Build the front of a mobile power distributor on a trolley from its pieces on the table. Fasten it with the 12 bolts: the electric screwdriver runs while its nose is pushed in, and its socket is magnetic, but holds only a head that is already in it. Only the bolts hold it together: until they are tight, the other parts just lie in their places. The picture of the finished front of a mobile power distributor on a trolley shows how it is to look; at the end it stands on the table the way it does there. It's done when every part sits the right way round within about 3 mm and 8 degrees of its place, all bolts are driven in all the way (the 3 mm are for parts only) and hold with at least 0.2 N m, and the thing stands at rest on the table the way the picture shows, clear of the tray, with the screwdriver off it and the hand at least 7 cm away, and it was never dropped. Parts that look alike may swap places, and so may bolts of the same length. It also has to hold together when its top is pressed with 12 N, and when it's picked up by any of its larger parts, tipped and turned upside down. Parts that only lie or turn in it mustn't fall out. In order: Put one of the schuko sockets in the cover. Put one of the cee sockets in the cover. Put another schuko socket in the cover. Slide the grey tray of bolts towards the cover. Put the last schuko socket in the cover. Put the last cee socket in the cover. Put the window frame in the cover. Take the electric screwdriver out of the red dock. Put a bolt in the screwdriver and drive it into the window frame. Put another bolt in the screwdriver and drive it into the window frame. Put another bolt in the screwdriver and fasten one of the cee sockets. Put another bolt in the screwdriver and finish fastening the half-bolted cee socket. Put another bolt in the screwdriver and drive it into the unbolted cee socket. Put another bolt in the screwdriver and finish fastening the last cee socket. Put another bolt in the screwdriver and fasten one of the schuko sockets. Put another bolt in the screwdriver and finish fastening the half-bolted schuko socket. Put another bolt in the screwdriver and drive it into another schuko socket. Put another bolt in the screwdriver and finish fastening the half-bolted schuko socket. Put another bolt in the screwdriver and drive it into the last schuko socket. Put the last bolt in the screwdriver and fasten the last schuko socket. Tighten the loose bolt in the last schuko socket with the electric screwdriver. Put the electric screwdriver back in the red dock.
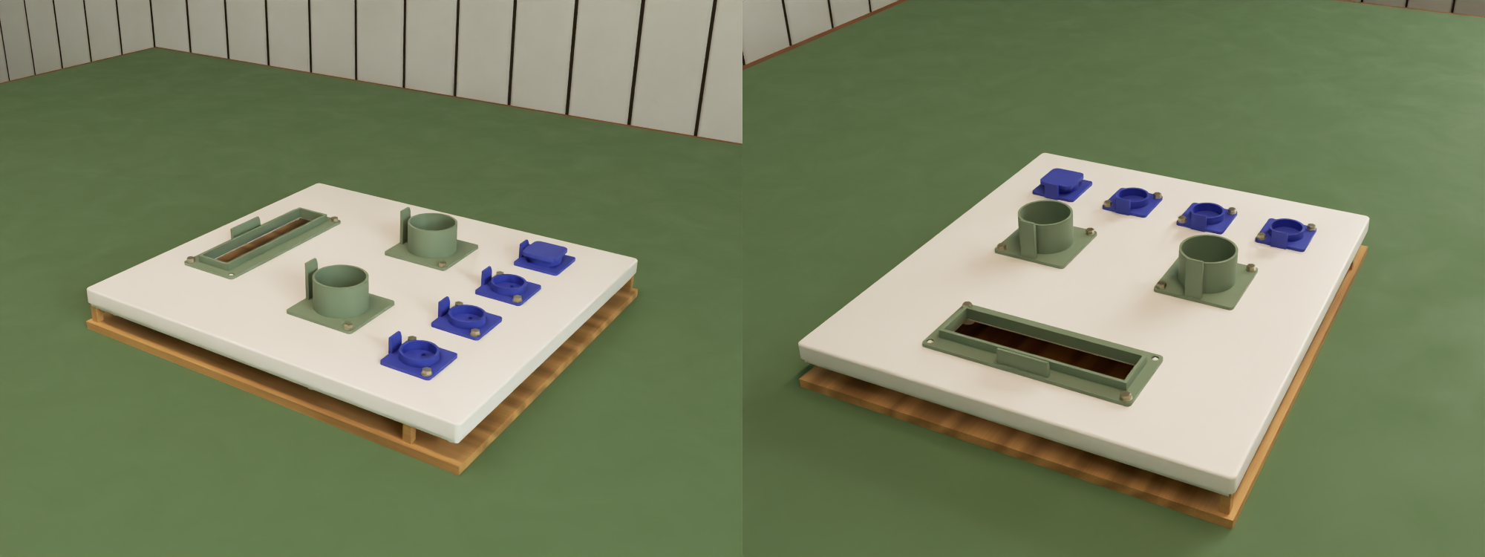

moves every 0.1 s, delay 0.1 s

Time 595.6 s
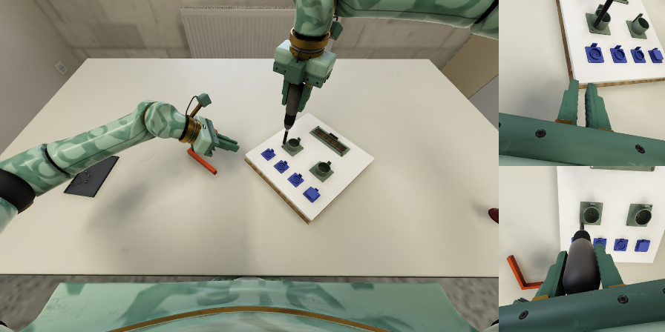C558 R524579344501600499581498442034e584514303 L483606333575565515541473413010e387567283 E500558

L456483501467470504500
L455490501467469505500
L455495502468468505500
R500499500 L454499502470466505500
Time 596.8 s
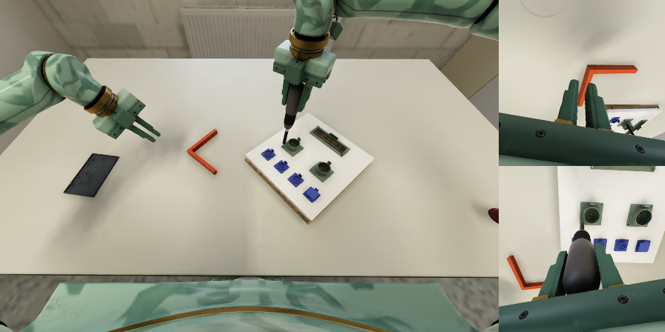C558 R524579345501600499581498442034e583514303 L429599339536593508551474582010e371550272 E500558

L454500501484458508500
L454502501485458508500
L454503501487457509500
L454508502489457509500
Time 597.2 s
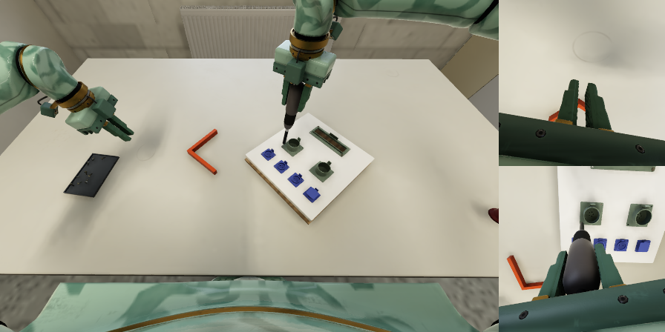C558 R524579345501600499581498442034e583514303 L409600343521598504493497600010e370547269 E500558

L454513502490457509500
L456521502492458509500
L459527502494460509500
L465529502496466508500
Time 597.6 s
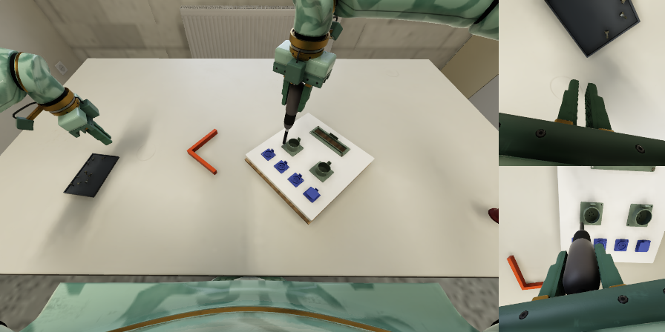C558 R524579345501600499581498442034e583514303 L388609346507600500435504576010e370549270 E500558

L473529501498474507500
L483525500499484505500
L492519499499492503500
L497511499500497501500
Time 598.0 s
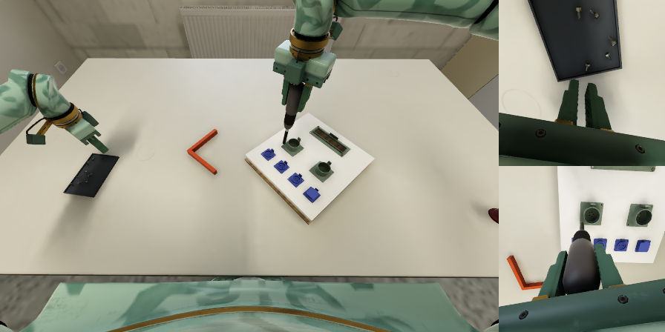C558 R524579345502600499581498442034e583514303 L379620346500600498417501555010e372553271 E500558

hold
hold
hold
hold
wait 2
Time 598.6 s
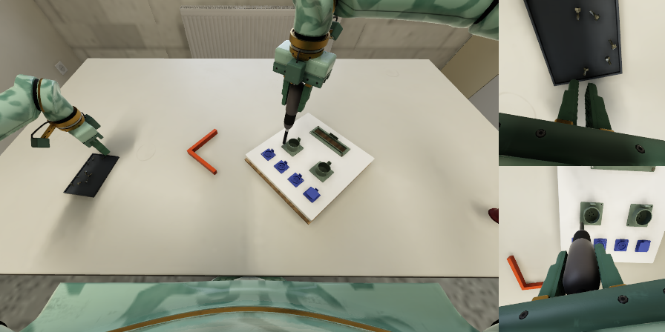C558 R524580345501600499581498442034e583515303 L378621346500600499416501555010e372554271 E500558

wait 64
L499500498500499500500
L497501496500498500500
L495503493500497500500
L495504492500497501500
L496504494500497501500
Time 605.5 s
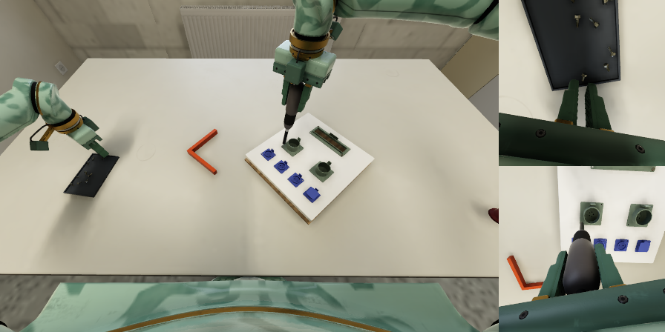C558 R524580345501600499581498442034e583515303 L376623344499600498414500551010e371554269 E500558

L497504496
L498504497
L499503498
L500502499
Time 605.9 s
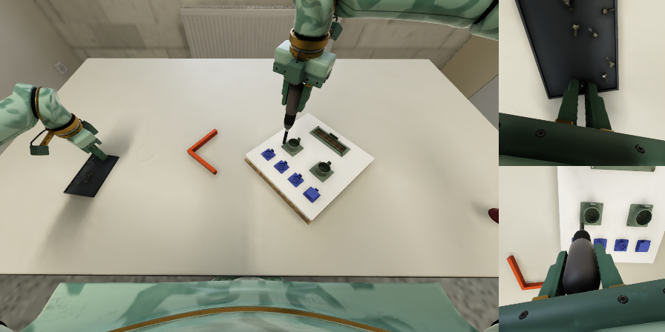C558 R524580345501600499581498442034e583515303 L375624343499600498413500550010e371554268 E500558

hold
hold
L501501500500500500496
hold
hold
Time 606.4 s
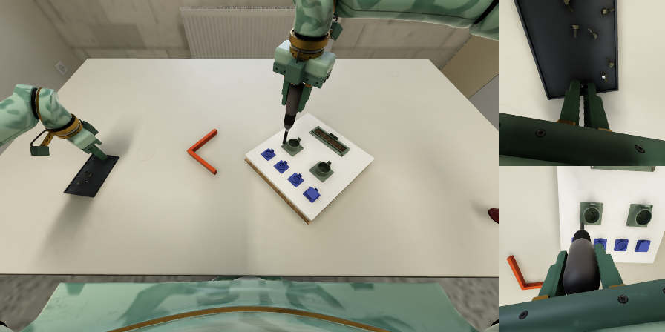C558 R524580345501600499581498442034e583515303 L375624343499600499413499550006e370554268 E500558

hold
hold
hold
L501501499500500499500
hold
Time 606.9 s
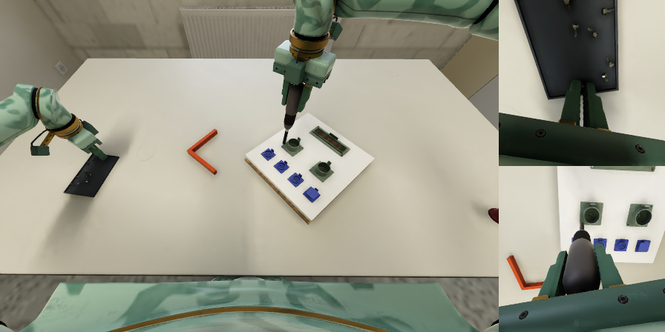C558 R524580345501600499581498442034e583515303 L375624343499600499413500550006e370554268 E500558

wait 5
L500501498
L500501496
L500502494
L500502493
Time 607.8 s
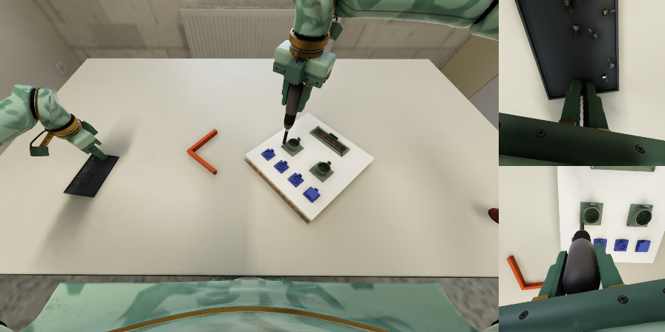C558 R524580345501600499581498442034e583515303 L375624342499600499413500550006e370554267 E500558

L499502493
L499502493
L499503494
L499503495
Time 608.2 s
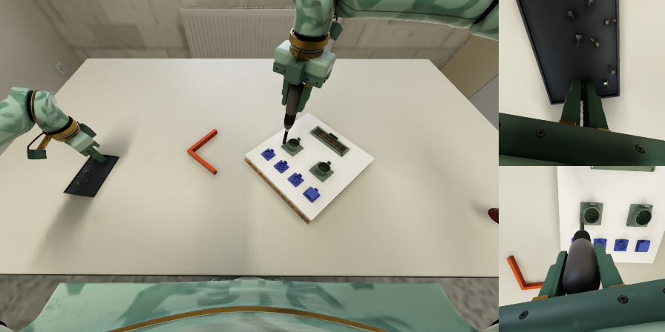C558 R524580345501600499581498442034e583515303 L375624340499600499413500550006e369554265 E500558

hold
L500503498499500500514
L500502498499500500505
hold
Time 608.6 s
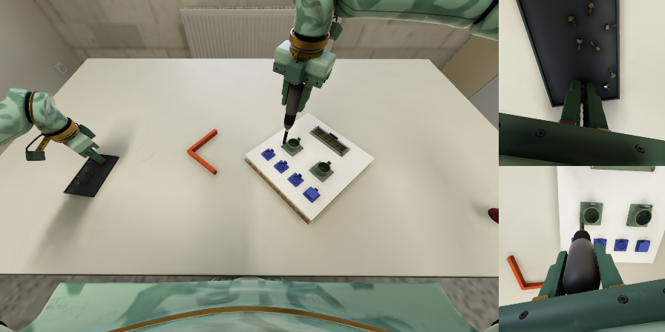C558 R524580345501600499581498442034e583515303 L375625339500600498413500550017e369554265 E500558

hold
hold
L500500501
L501501502
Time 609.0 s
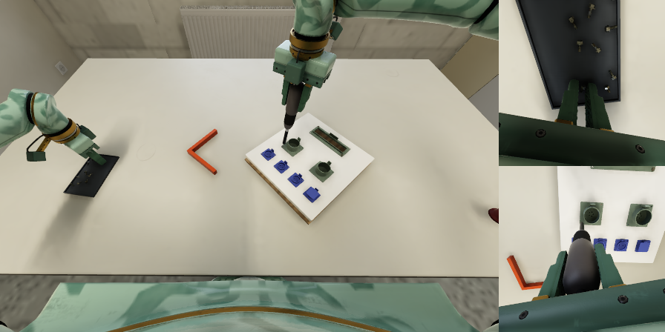C558 R524579345501600499581498442034e583514303 L375625339500600498413500550010e369554265 E500558

L502501503
L502500503
L502500503
L502500502
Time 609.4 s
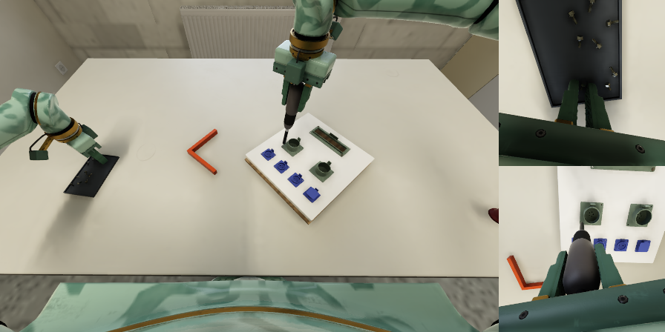C558 R524579345501600499581498442034e583514303 L376625341499600498413500550010e370554266 E500558

hold
hold
hold
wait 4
L500500500500500500496
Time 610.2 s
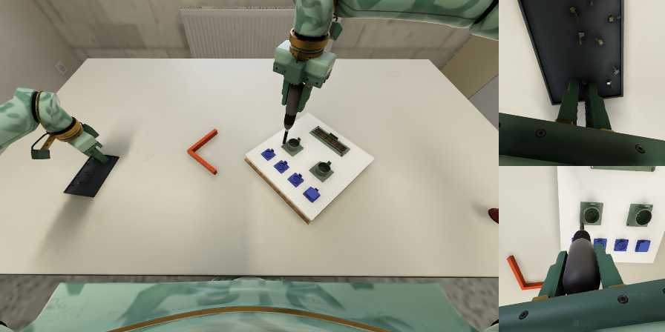C558 R524580345501600499581498442034e583515303 L376625341499600498413500550011e370555266 E500558

hold
hold
hold
hold
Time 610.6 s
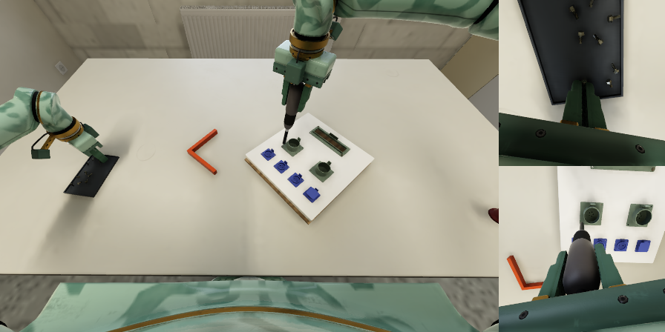C558 R524580345501600499581498442034e583515303 L376625341499600498413500550003e370555266 E500558

L500500499
L499500498
L499500497
L498501497
hold
L499501498
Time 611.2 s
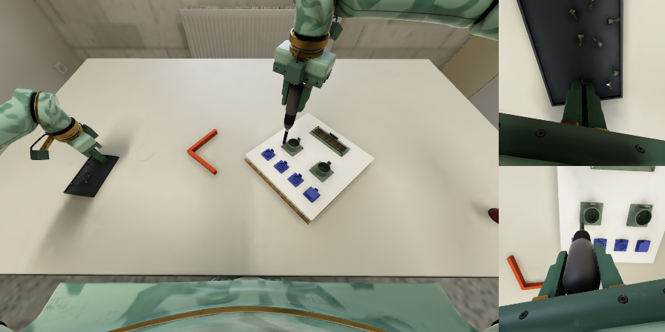C558 R524580345501600499581498442034e583515303 L376625341499600498413500550003e369554266 E500558

L499501498
L499501498500500500495
hold
L500501499
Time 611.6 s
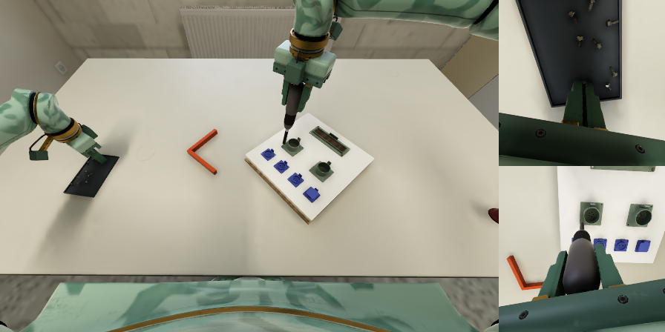C558 R524580345501600499581498442034e583515303 L375625340499600498413500550002e369554265 E500558

hold
hold
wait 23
L503494499500504499500
L507485498500509498500
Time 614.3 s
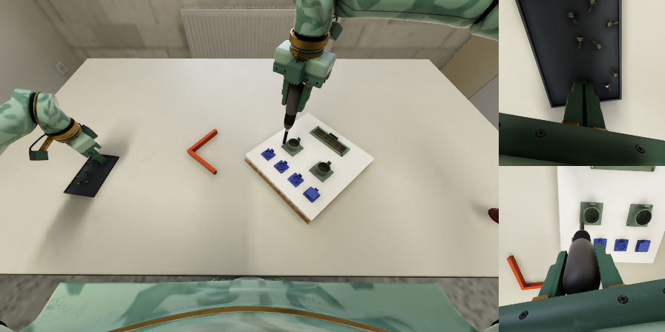C558 R524580345501600499581498442034e583515303 L376625340500600498414501551001e369554265 E500558

L513473496499517496500
L520466494497525493500
L527462493497533490500
L531461491497540488500
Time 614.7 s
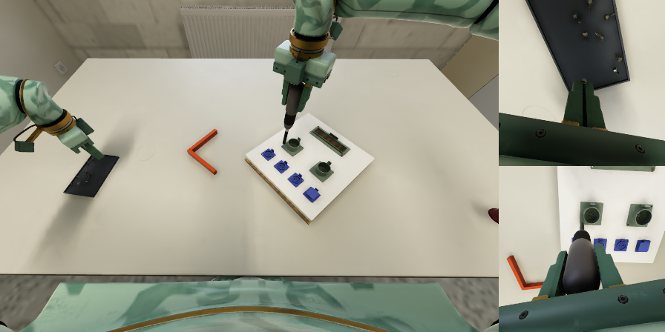C558 R524579345502600499581498442034e583514303 L384614338506600495433508574001e368549265 E500558

L533466490499543486500e501485506
L534473490500544484500
L535481490502544482500
L535490491503543482500
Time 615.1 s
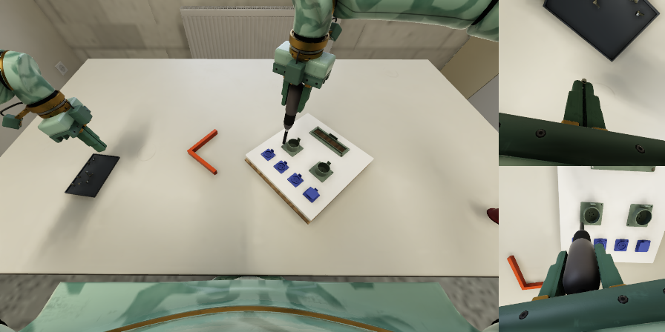C558 R524580345501600499581498442034e583515303 L400601332521597486493516598001e368545268 E500558

L535494492505542481500
L534496491507541479500
L534497490509540478500
L534498490511539477500
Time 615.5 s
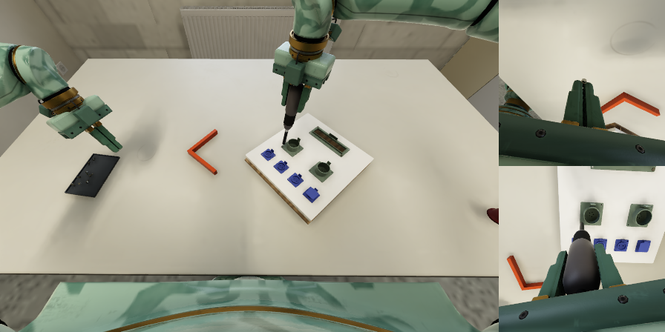C558 R524580345502600499581498442034e583515303 L415597326536590475555501583001e370546271 E500558

L534498491513538476500
R500498499 L534497491514536475500
R498493497 L533497490515535474500
R494486494 L533497490516534474500
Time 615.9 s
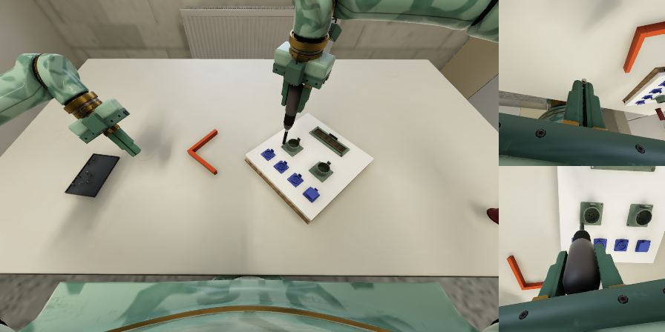C558 R524580345502600499581498442034e583514303 L428596320551580467584462539001e373550274 E500558

R488479490 L533497491518533473500
R483475486 L533496493519531471500
R476475480 L533496494520529470500
R469477474500500501500 L533497494522528470500
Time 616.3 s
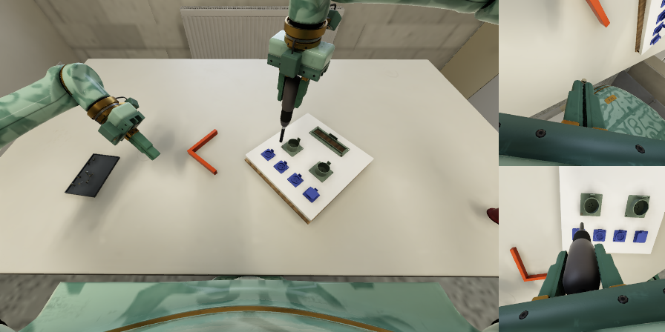C558 R518571340501600499581498442034e580509302 L439595316563566459566427484001e377555278 E500558

R465481471 L533497493523526469500
R464485470 L533497494523524468500
R463487469 L533499494524522468500
R462487469 L533501493525520468500
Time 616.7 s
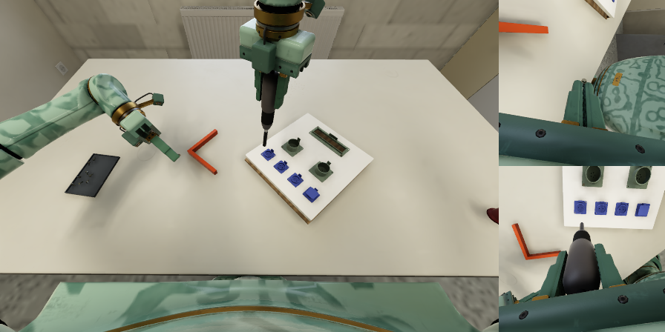C558 R503564328501600499581499442034e570505303 L452596313573549452514421441001e383562281 E500558

R463486469 L533504492527518467500
R463484470 L533506491527517466500
R467486473 L531508489526515467500
R472490477 L528509487525512468500
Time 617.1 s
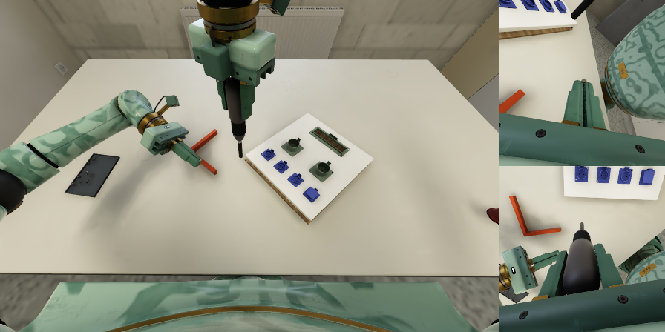C558 R487559315501600499581499442034e558501302 L467601311579531446462456419001e390571282 E500558

R479495482 L523507488522509473500
R486500488 L517505490517506479500
R493505493 L510503494510504487500
R497507497
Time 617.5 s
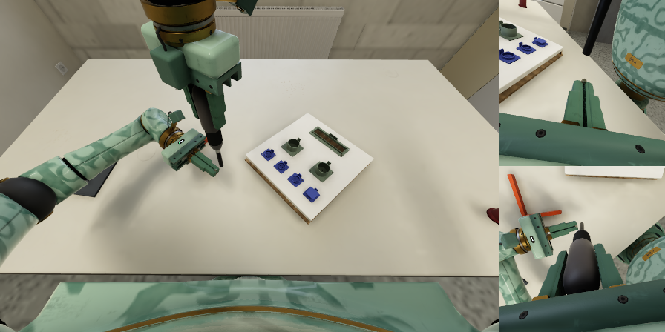C558 R479558309501600499581499442034e552501302 L476605308581517443443498418001e395578281 E500558

R500505499 L501500499
L500499499
hold
hold
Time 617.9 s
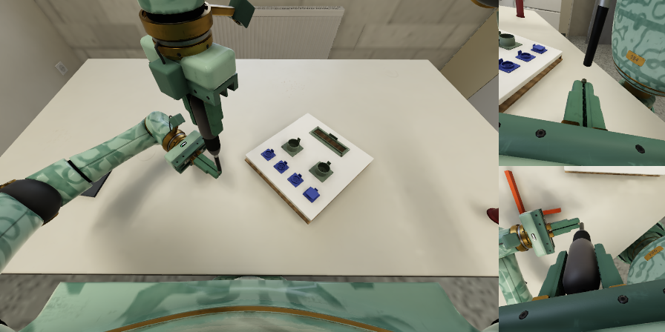C558 R479560308501600499581499442034e552502303 L477605308580516443442500418001e395578281 E500558

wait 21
R499500499
R499501500
R498503500
R498504500501500501500
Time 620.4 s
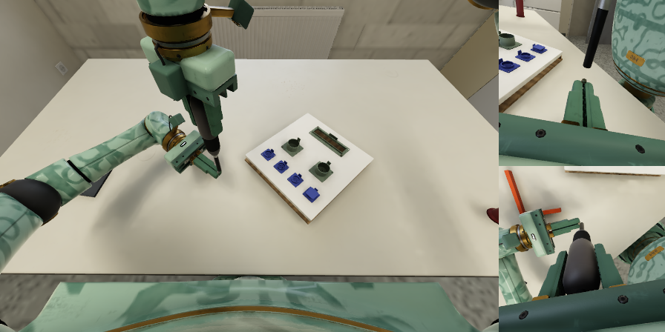C558 R478561308501600499581499442034e551503303 L477605308580517443442500418001e395578281 E500558

R498504501
R498503501500500500500
R498503500
R498502499
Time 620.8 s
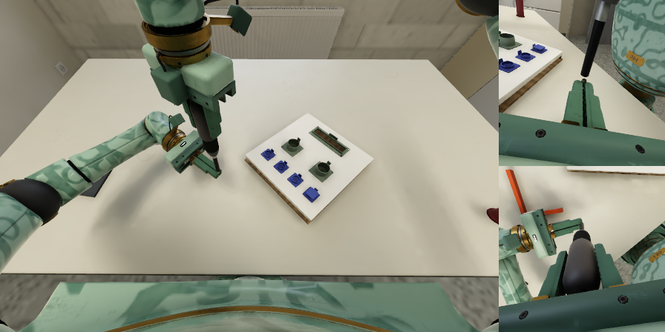C558 R477563309500600500581500442034e550504303 L477605308580517443442500418001e395578281 E500558

R499502500
R500502500
R500501499
R499502499
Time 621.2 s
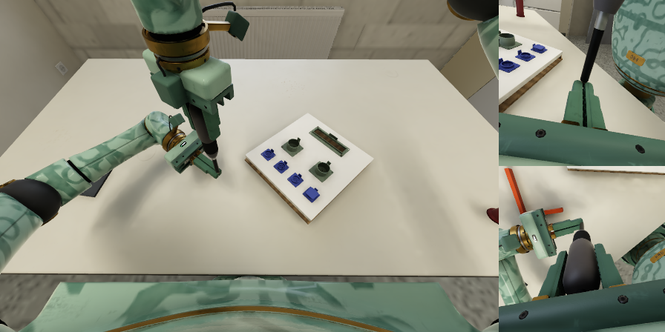C558 R477564309500600500581500442034e550504303 L477605308580517443442500418001e395578281 E500558

R500503498
R501504498
R501504499
R501504499
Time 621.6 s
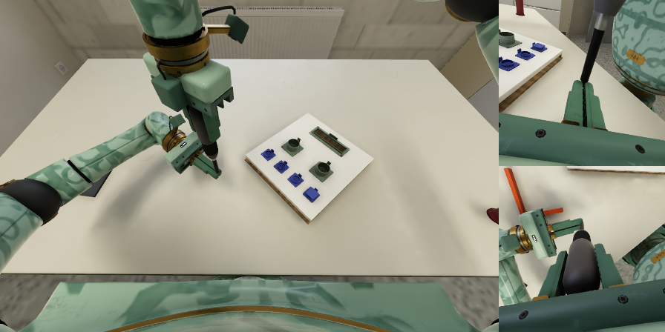C558 R477565309500600500581500442034e550505304 L477606308580517443442499418002e395578281 E500558

hold
R500502500
hold
hold
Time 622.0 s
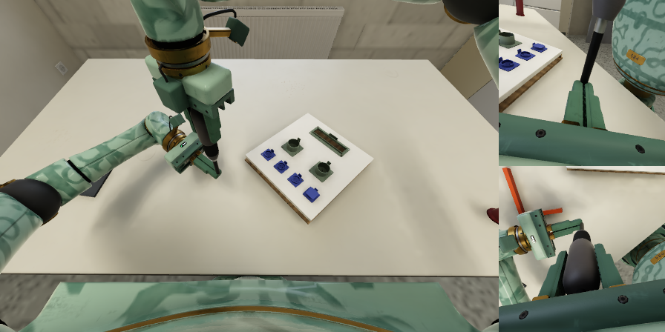C558 R477566309500600499581499442034e550505304 L477606308580517443442500418001e395578281 E500558

R499499499
R499497499
R500497499
hold
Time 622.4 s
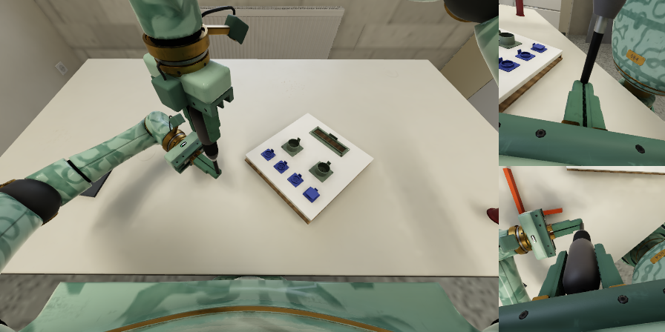C558 R477565309501600500581499442034e550504304 L477605308580517443442500418001e395578281 E500558

hold
hold
hold
hold
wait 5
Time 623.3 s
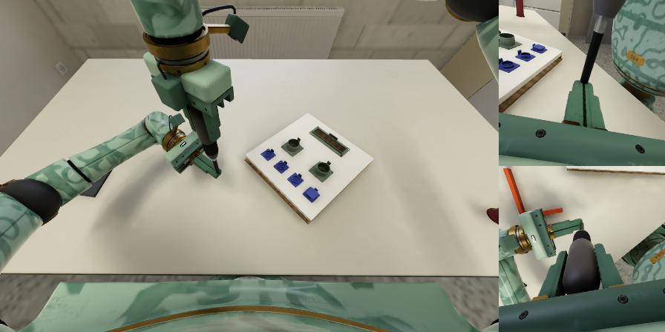C558 R477565309500600500581500442034e550505304 L477605308580517443442500418001e395578281 E500558

hold
hold
hold
hold
hold
L500499499500500500521
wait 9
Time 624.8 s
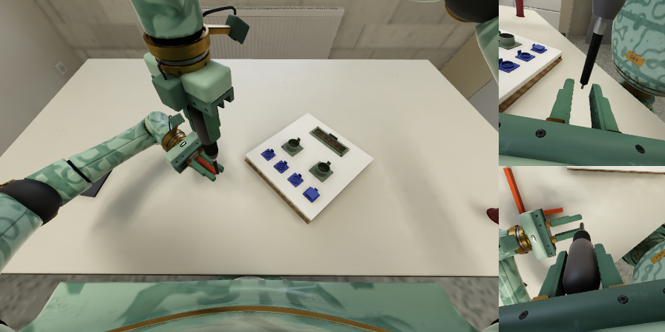C558 R477565309500600500581500442034e550505304 L477605308580517443442499418022e395578281 E500558

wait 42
R500496499
R500493499
R502490500 L499499503501499501500
R505489502 L497499507501498502493
R511491506 L501500513501494506500
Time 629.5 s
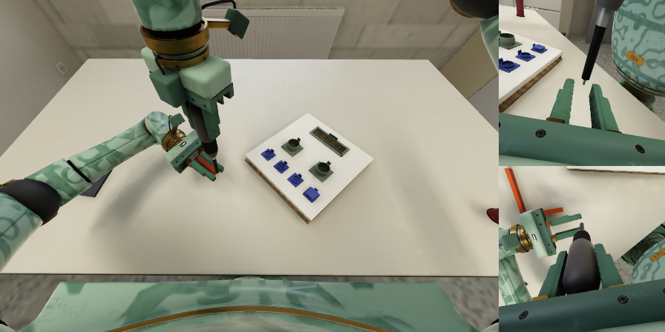C558 R477562309500600500581500442034e551503303 L477605309581518444443500418022e394577281 E500558

R519494510 L508501519502490511500
R530498515 L518503525504484516500
R539501520e535505502 L528505529505477519500
R545502523 L533508532505472518500e502501502
